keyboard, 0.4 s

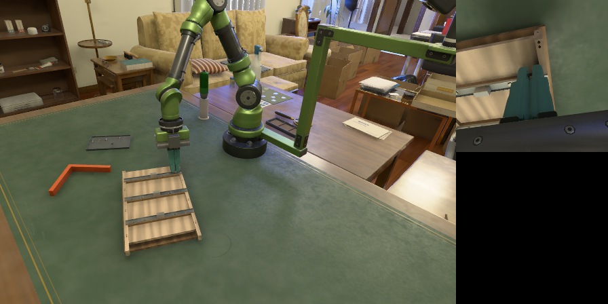R -138 519 728, 5 99 -16, 95 0 31, 5. Camera 1331, 3 53 85, 100 -5 0

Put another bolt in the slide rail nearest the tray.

> a1 s1 k1 x5
